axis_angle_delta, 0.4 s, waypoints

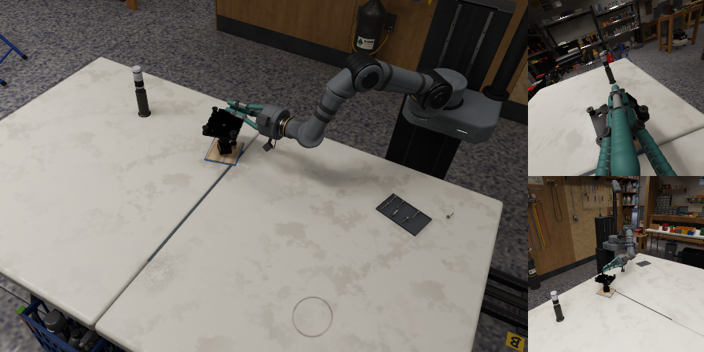R 472 -594 190, -13 -99 -10, -90 7 42, 11. Base. Camera 1524 28 1098, -64 -30 -71, -46 89 4

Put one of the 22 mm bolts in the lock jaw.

position: 0.2 -2.5 -1.7; rotation: -0.55 0.76 0.34 5.5; gripper: 0.0
base: 0.0 -0.1 0.0
